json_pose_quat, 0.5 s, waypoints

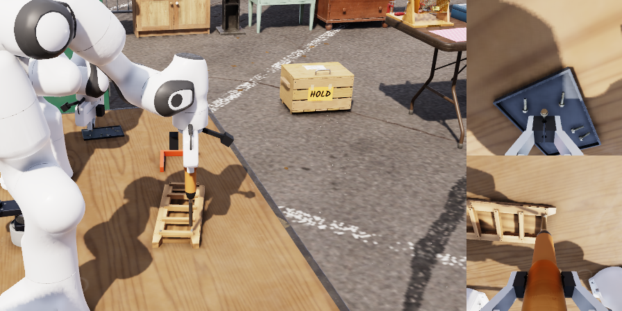R 416 -127 238, 0 0 -100, -20 -98 0, 34. L 216 664 36, 0 -1 -100, 42 91 0, 2. Camera 110 -1511 940, 26 86 -43, 96 -28 2
{"right": {"position": [0.416, -0.127, 0.238], "rotation": [0.001, -0.995, 0.103, 0.002], "gripper": 0.034}, "left": {"position": [0.216, 0.664, 0.036], "rotation": [0.002, 0.218, 0.976, -0.002], "gripper": 0.002}}

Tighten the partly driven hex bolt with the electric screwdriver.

{"right": {"position": [0.416, -0.128, 0.236], "rotation": [0.000, -0.995, 0.103, 0.003], "gripper": 0.000}, "left": {"rotation": [0.002, 0.222, 0.975, -0.002], "gripper": 0.000}}
